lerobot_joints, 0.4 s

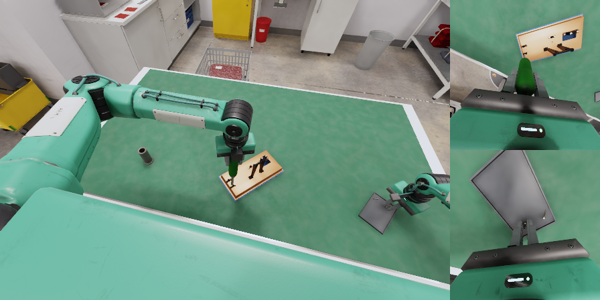R joints 57 65 -94 73 -94 53 -115, 523 -578 16, 0 0 -100, 83 56 0, 10. L joints 75 30 -91 119 73 -89 109, 450 64 240, 3 1 -100, 35 -94 0, 33. Torso joints 753. Base. Camera 126 15 773, 56 14 -82, 23 -97 0
{"right_j1.pos": 56.9, "right_j2.pos": 65.3, "right_j3.pos": -94.2, "right_j4.pos": 72.8, "right_j5.pos": -94.0, "right_j6.pos": 53.1, "right_j7.pos": -114.9, "right_grip.pos": 9, "left_j1.pos": 74.9, "left_j2.pos": 30.2, "left_j3.pos": -90.5, "left_j4.pos": 118.8, "left_j5.pos": 73.1, "left_j6.pos": -89.5, "left_j7.pos": 109.0, "left_grip.pos": 30, "t1.pos": 752.8, "forward.pos": 0.0, "left.pos": 0.0, "turn_left.pos": 0.0}

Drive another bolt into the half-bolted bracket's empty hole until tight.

{"right_j1.pos": 56.8, "right_j2.pos": 65.0, "right_j3.pos": -94.1, "right_j4.pos": 72.1, "right_j5.pos": -93.7, "right_j6.pos": 53.1, "right_j7.pos": -115.5, "right_grip.pos": 9, "left_j1.pos": 75.0, "left_j2.pos": 30.2, "left_j3.pos": -90.5, "left_j4.pos": 118.9, "left_j5.pos": 73.2, "left_j6.pos": -89.6, "left_j7.pos": 109.1, "left_grip.pos": 21, "t1.pos": 753.0, "forward.pos": 0.0, "left.pos": 0.0, "turn_left.pos": 0.0}
